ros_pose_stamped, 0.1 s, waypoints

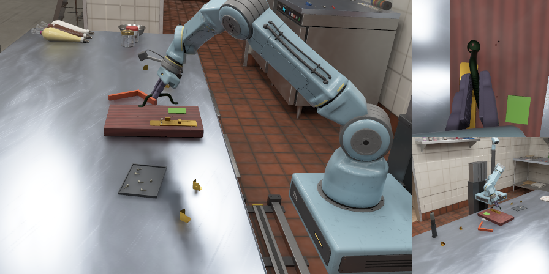R 560 -408 119, 49 12 -87, 23 -97 -1, 10. Base. Camera 570 882 586, -13 -89 -43, -99 11 7
pose: {position: {x: 0.5602, y: -0.4080, z: 0.1191}, orientation: {x: -0.959, y: -0.112, z: -0.258, w: 0.033}}
gripper: {position: 0.0103}
base: {forward: 0.0000, left: 0.0000, turn_left: 0.000}

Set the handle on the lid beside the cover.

pose: {position: {x: 0.5683, y: -0.4291, z: 0.1044}, orientation: {x: -0.965, y: -0.038, z: -0.261, w: 0.008}}
gripper: {position: 0.0063}
base: {forward: 0.0000, left: 0.0005, turn_left: 0.000}
